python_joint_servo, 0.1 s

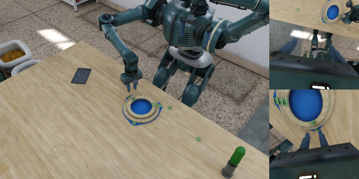R joints 93 19 -103 95 -89 80 3, 438 -36 857, -1 -3 -100, 96 -29 0, 30. L joints -8 137 52 109 -32 101 -129, 285 207 1216, 0 0 -100, 0 -100 0, 110. Torso joints 342. Base. Camera 1042 619 1759, -48 -51 -72, -70 71 -3
right.servo_j([1.618, 0.327, -1.793, 1.662, -1.547, 1.391, 0.051])
right.gripper.move(0.030)
left.servo_j([-0.138, 2.390, 0.910, 1.903, -0.561, 1.761, -2.243])
left.gripper.move(0.110)
torso.move(0.342)
base.move(0.000, 0.000, 0.000)

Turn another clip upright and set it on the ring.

right.servo_j([1.676, 0.386, -1.775, 1.716, -1.466, 1.482, 0.312])
